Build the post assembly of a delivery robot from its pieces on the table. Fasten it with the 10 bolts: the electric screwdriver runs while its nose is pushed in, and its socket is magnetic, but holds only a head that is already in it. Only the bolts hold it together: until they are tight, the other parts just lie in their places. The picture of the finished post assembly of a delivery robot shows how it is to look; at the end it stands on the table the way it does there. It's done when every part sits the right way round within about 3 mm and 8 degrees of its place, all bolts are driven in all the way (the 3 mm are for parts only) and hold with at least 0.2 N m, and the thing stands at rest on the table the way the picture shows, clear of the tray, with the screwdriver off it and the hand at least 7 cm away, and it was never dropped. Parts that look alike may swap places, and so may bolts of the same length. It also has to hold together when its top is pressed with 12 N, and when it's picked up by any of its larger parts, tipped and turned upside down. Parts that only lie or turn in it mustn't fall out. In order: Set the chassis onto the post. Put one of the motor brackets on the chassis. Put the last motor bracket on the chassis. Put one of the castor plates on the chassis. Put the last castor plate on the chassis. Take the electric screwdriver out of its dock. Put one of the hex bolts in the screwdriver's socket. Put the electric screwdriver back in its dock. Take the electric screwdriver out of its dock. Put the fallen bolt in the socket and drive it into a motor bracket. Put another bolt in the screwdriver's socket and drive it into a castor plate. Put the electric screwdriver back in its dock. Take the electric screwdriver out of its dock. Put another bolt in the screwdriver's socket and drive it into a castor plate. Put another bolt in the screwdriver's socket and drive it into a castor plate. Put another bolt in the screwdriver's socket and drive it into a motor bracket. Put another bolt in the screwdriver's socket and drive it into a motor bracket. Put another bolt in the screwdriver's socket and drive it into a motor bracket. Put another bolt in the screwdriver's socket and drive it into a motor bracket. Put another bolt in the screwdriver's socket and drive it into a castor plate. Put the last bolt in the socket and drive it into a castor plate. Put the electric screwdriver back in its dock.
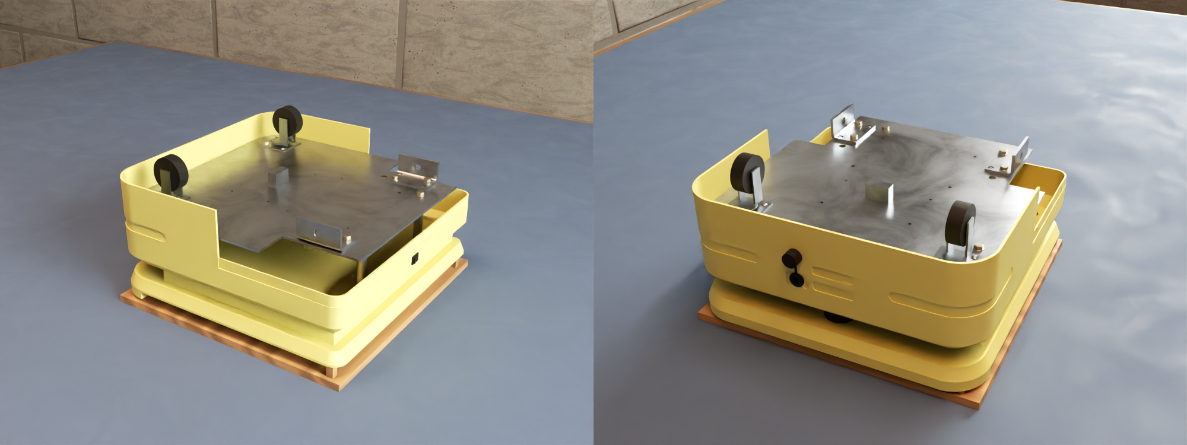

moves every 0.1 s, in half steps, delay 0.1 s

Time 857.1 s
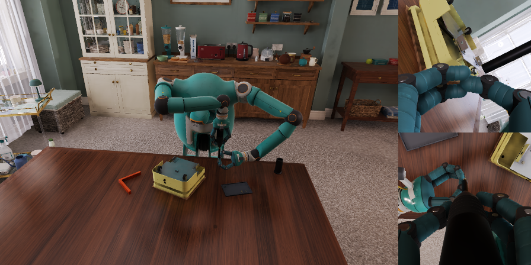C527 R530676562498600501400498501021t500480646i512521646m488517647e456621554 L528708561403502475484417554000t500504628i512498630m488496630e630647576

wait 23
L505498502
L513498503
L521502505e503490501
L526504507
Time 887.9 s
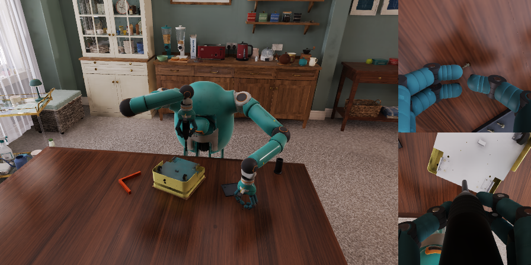C527 R484663558498600502400498501021t500480646i512521646m488517647e413624555 L557728493500600500421500561005t500512630i512489631m488490631e606659548

L500512500
L500508500
hold
hold
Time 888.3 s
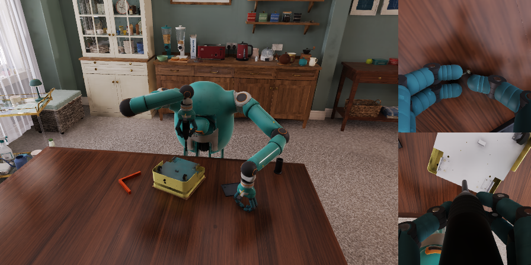C527 R484663558498600502400498501021t500480646i512521646m488517647e413624555 L557731493500600500421500562005t500512630i512489631m488490631e606661548

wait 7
L500502500
hold
hold
hold
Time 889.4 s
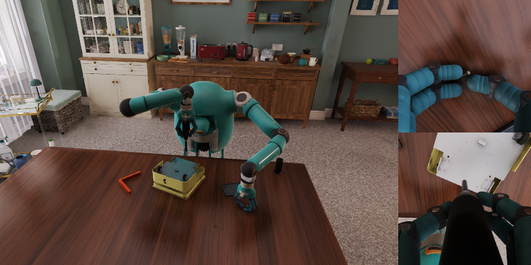C527 R484663558498600502400498501021t500480646i512521646m488517647e413624555 L557732493500600500421500562005t500512630i512489631m488490631e606661548

hold
L501502502t500497500i500503500m500502500
Lt500495500i500505500m500505500
Rm500479490 Lt500495500i500505500
Lt500500499i500501500m500501500
Lt500498499i500502499m500502499
Lt500498499
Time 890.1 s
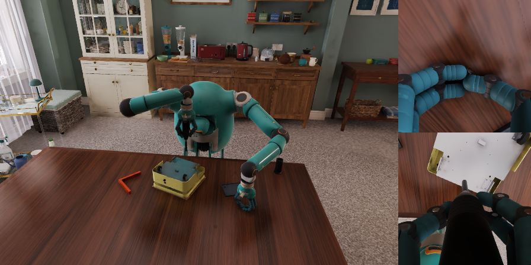C527 R484663558498600502400498501021t500480646i512521646m488517647e413624555 L557732493500600500421500562000t500507629i512494631m488494631e606661548

hold
hold
L500502500
hold
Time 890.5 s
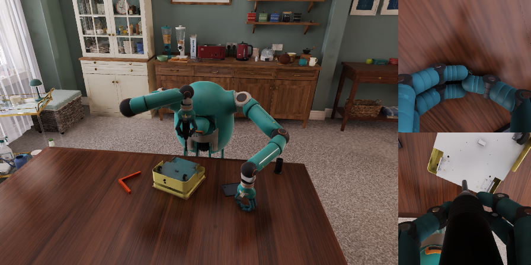C527 R484663558498600502400498501021t500480646i512521646m488517647e413624555 L557732493500600500421500562000t500506629i512495630m488495630e606661548

Li500501500m500501500
hold
hold
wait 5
L500500500
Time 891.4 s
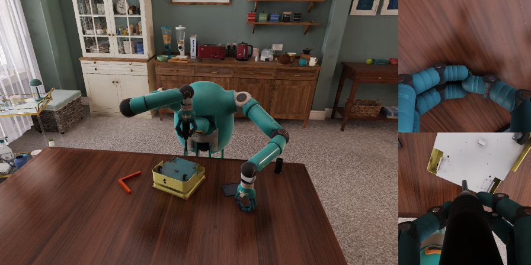C527 R484663558498600502400498501021t500480646i512521646m488517647e413624555 L557732493500600500421500562000t500506629i512495630m488495630e606661548

hold
hold
hold
hold
hold
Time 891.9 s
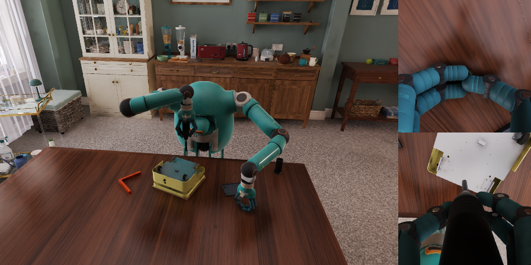C527 R484663558498600502400498501021t500480646i512521646m488517647e413624555 L557732493500600500421500562000t500506629i512495630m488495630e606661548

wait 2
Lt500499499
Le473604530
Lt500498499i500502499m500502499
L508502503
L504492500
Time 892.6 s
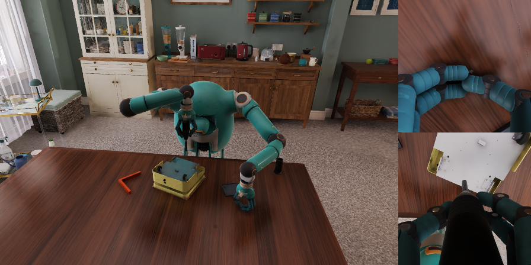C527 R484663558498600502400498501021t500480646i512521646m488517647e413624555 L556732493500600500422499562000t500506628i512496630m488495630e603673551

L499482498
L500478500
L500472500
L501474502
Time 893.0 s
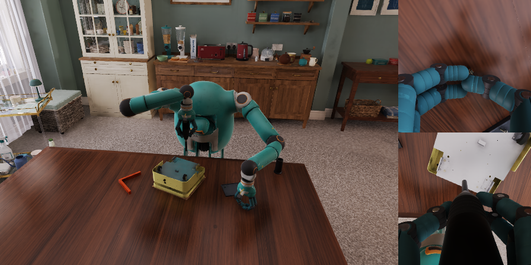C527 R484663558498600502400498501021t500480646i512521646m488517647e413624555 L557729493500600500421500562000t500506628i512496630m488496630e603673551

L500480500
L500488500
hold
hold
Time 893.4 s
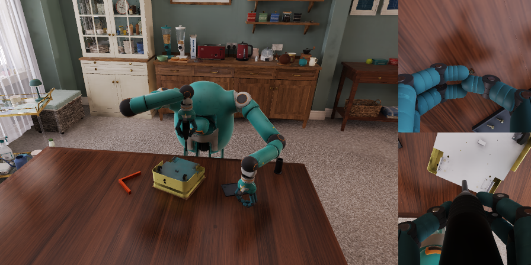C527 R484663558498600502400498501021t500480646i512521646m488517647e413624555 L557724493500600500421500562000t500505628i512496630m488496630e603672551

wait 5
L501494502
L503484505
L503468514
L502454526
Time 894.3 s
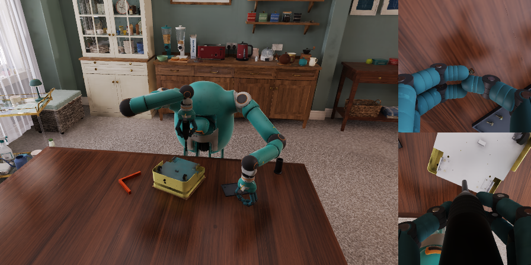C527 R484663558498600502400498501021t500480646i512521646m488517647e413624555 L557723493500600500421500562000t500505628i512496630m488496630e604671551

L503452541
L500460561e541474515
L497468573e545468517
L496474576e543464518
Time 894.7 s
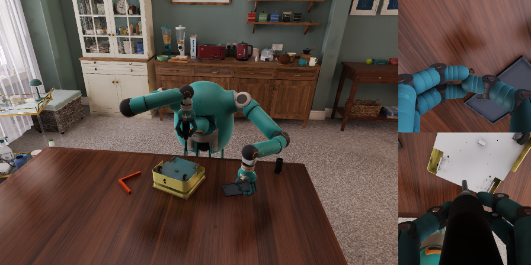C527 R484663558498600502400498501021t500480646i512521646m488517647e413624555 L557713502500600500421500562000t500505628i512496630m488496630e611667553

L495476579
L495476579e531482520
L497480564
L497488542e515484508
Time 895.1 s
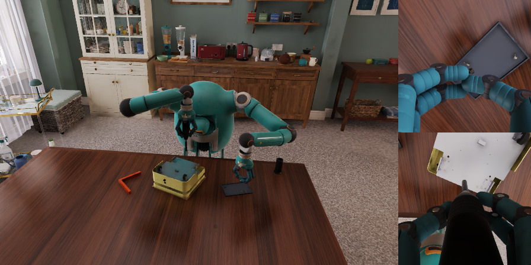C527 R484663558498600502400498501021t500480646i512521646m488517647e413624555 L556707520500600500421500562000t500505628i512496630m488496630e619661558

L498496523
hold
hold
L500500500
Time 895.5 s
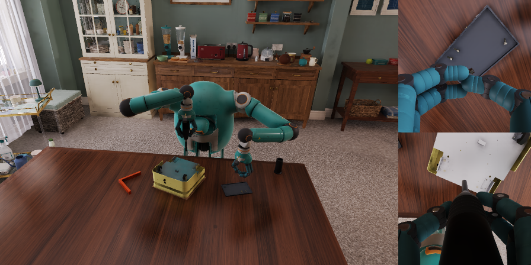C527 R484663558498600502400498501021t500480646i512521646m488517647e413624555 L556706526500600500421500562000t500505628i512496630m488496630e622659559

hold
R500500500 L500502500
R500502500e496496506 L500504500502500499500e497490504
Re495488512 Le496482509
Re494480519 L500502500e496478513
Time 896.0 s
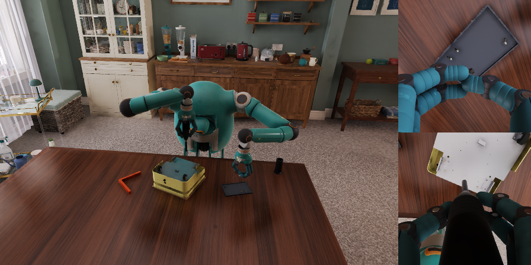C527 R484663558498600502400498501021t500480646i512521646m488517647e413624555 L556706526500600501421500562000t500505628i512496630m488496630e621659559

R500504500e494480523 Le494480519
Re494476528 Le493474522
R500500500e496474531 L498500501e491474522
R501500502e496476531 L499502503e490478521
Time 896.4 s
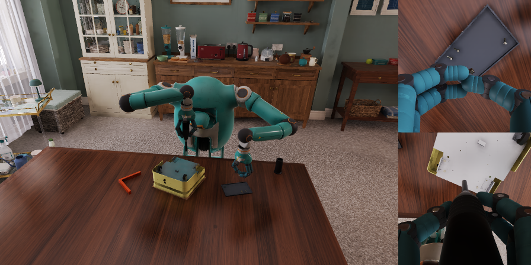C527 R484663558498600502400498501021t500480646i512521646m488517647e412619560 L556706525500600501421500562000t500505628i512496630m488496630e620653563

R500496500e498478528 L500500500e491482518
R500496500e499484521 L500500500498500501500
hold
L501500502
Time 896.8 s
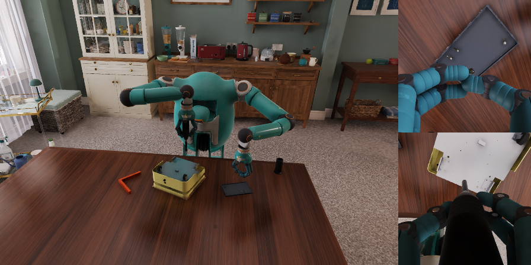C527 R484663558498600502400498501021t500480646i512521646m488517647e412614566 L556706526500600500421500562000t500505628i512496630m488496630e618649567

R500498500
hold
hold
hold
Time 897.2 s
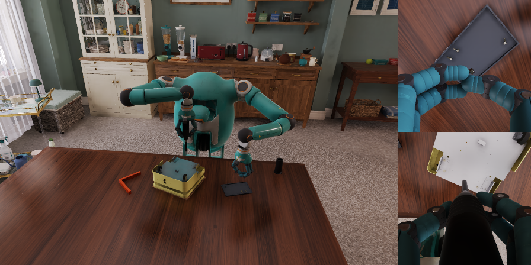C527 R484663558498600502400498501021t500480646i512521646m488517647e412614566 L556706526500600500421500562000t500505628i512496630m488496630e618649567

hold
hold
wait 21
R505498502 L500490500
R513498503 L500478500
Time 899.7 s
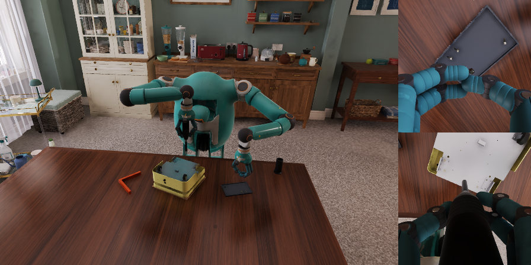C527 R484663558498600502400498501021t500480646i512521646m488517647e412614566 L556706526500600500421500562000t500505628i512496630m488496630e618649567

R524500503 L487472497496500506500
R536502504 L470472493492498515500
R547504505 L449486488486494530500
R556506505 L431508488481494546500
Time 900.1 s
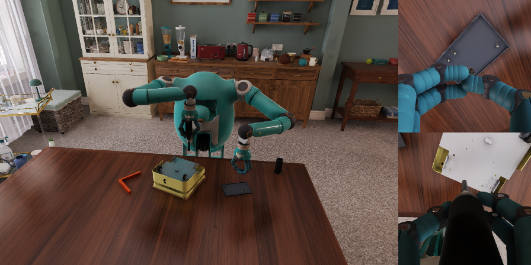C527 R490663559498600502400498501021t500480646i512521646m488517647e419615562 L551700524492600495421496561000t500505628i512496630m488496630e619649568

R559506506 L428514499478494554500
R559504506 L431506511478494558500
R560504507 L439502527483496563500
R560506507 L448502543488498565500
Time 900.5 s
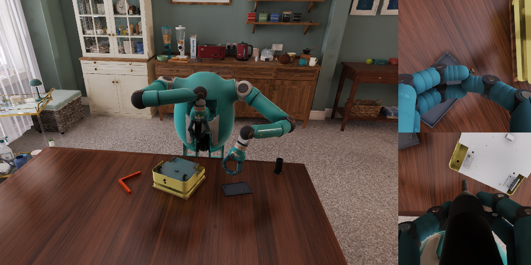C527 R502665560498600502400497501021t500480646i512521646m488517647e429615559 L536702524459589482423477559000t500505628i512496630m488496630e623657576

R560506507 L462504558493498564500
R562504507 L474506572495500565500e536546610
R560504507 L489512580499500564500
R560504507 L504522583502498562500e507564640
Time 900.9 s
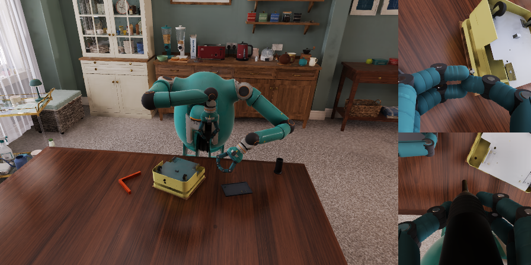C527 R517667561497600502400497501021t500480646i512521646m488517647e446615556 L526702538419554477445443561000t500505628i512496629m488496630e632671603

R555506506 L519530585506498560500e472588665
R547508505 L529534584508498559500t500498499
R531512504 L524526569506496551500m500502499
R516518501 L505512549505498540500t500497498i500502499
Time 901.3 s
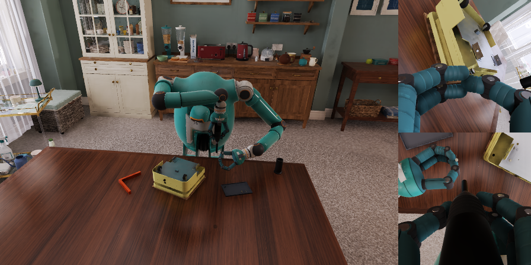C527 R528668562497600502400497501021t500480646i512521646m488517647e454615556 L529706554405520477470424557000t500505628i512496629m488496630e626684630

R506520499 L490502528504500525500m500503499
R502518499 L484498508503500510500t500496498i500503499
R500516500499500498500 L487498500
R500512500 L493498499t500495497i500504498m500504498
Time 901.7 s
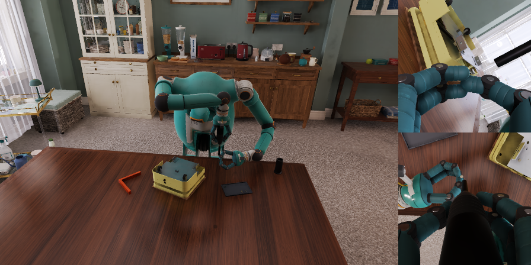C527 R530673563498600502400498501021t500480646i512521646m488517647e456618556 L528707561403501475485417554000t500504628i512497629m488496630e617691641

R498510501
R500506500
R500502500
Lm500504498
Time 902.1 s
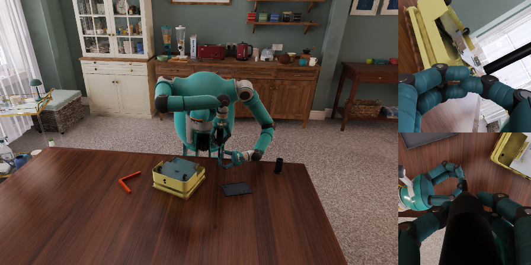C527 R530676563498600502400498501021t500480646i512521646m488517647e456619556 L528707561403501476485417554000t500504628i512497629m488497630e617691641

Lt500495497
Li500504498m500505498
hold
Lm500504498
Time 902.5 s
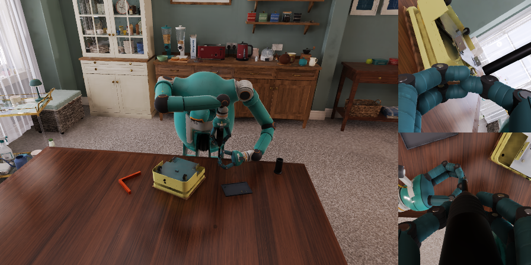C527 R530676563498600502400498501021t500480646i512521646m488517647e456620556 L528707561403501476485417554000t500504628i512497630m488497630e617691641

Lt500496497i500503498
Lm500503498
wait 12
L501498502
L500496504
L501492506502500499500
L503490505
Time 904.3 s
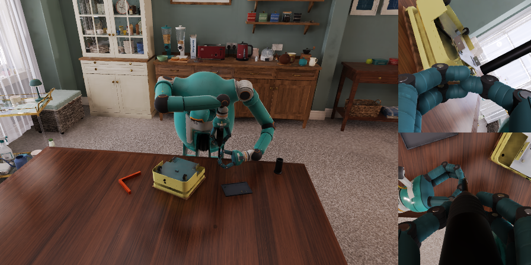C527 R530676563498600502400498501021t500480646i512521646m488517647e456620556 L528706562403501476485417554000t500504628i512497630m488497630e618691641

L502492504
hold
hold
hold
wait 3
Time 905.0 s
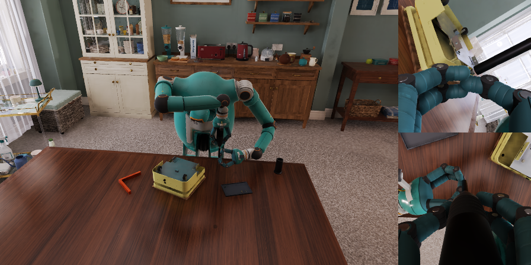C527 R530676563498600502400498501021t500480646i512521646m488517647e456620556 L528705562403502476485417554000t500504628i512497630m488497630e619690642

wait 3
L501498502
L501496502
L501496502
R500498500500490500500 L500496500
R498498501500450500500
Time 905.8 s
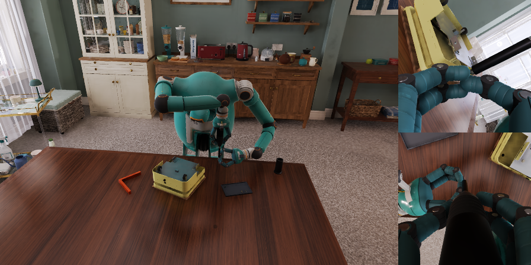C527 R530676563498600502400498500021t500480646i512521646m488517647e456619556 L528704563403502476485417554000t500504628i512497630m488497630e619690642

R496500502500410500500
R496500502498396501500 L500498500m500504498
R496500502498418501500
R500498500500494500500 L500498500i500504498
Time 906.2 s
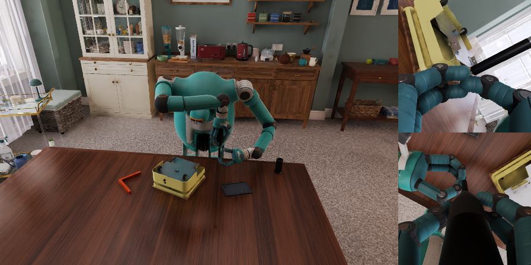C527 R529676563497600500419498441021t500480646i512521646m488517647e456619556 L528704562403502476485417554000t500504628i512497630m488497630e619690642

R502498499502566499500
R504498498500600500500
R504498498501608502500 Li500503498
R504498498500610500500 Lt500496498m500503498
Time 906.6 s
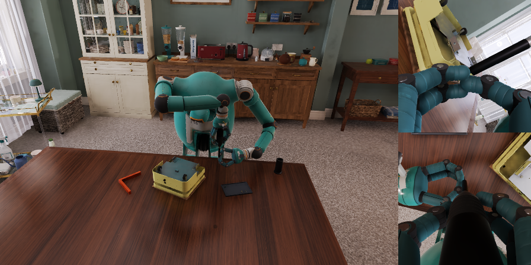C527 R530676563498600501401498486021t500480646i512521646m488517647e456619556 L528704562403502476485417554000t500504628i512497630m488497630e619689642

R504498498500608500500
R501498497500604500500
R501498497500584500500
R500498500500508500500
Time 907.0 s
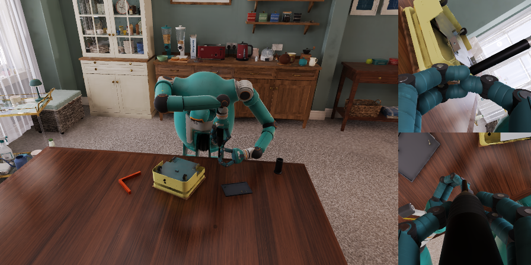C527 R530676562500600503420498561021t500480646i512521646m488517647e456619556 L528704562403502476485417554000t500504629i512497630m488497630e619689642

R499498503500434500500 Li500503498
R499498503500400500500 Lt500497498
R497498504500390500500
R496498502500390500500
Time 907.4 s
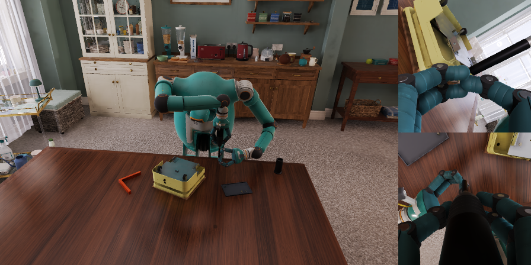C527 R530676562498600502402498517021t500481646i512521646m488517647e456619556 L528704562403502476485417554000t500504629i512497630m488497630e619689642

R496498502500392500500
R496498502500396500500
R496498502500416500500 L501498502
R500498500500492500500
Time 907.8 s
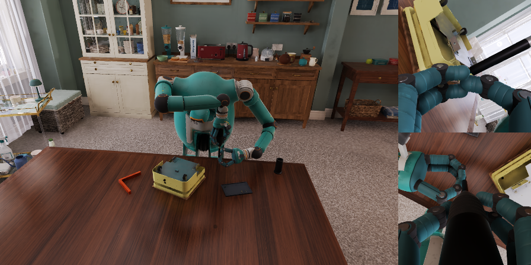C527 R529676563497600500419498442021t500481646i512521646m488517647e456619556 L528704562403502476485417554000t500504629i512497630m488497630e619689642

R502498499500566500500
R504498498500600500500
R504498498500598500500
R502500499500560500500
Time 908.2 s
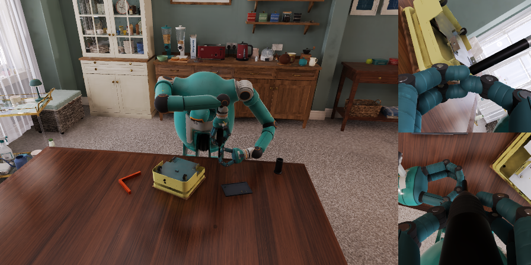C527 R530676563498600502401498484021t500481646i512521646m488517647e456619556 L528704563403502476485417554000t500504629i512497630m488497630e620689642

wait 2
R500498500
hold
L500500500t500498499i500502499m500502499
hold
L499504498t500499499i500501499m500501499
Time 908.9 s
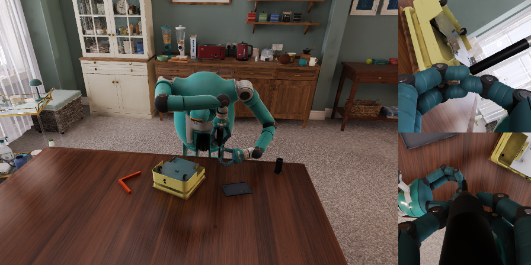C527 R530676562498600502400498501021t500480646i512521646m488517647e456619556 L528704563403502476485417554000t500504629i512497630m488497630e619689642

L500508500
L498516501m500501499
L498520501
L500512500
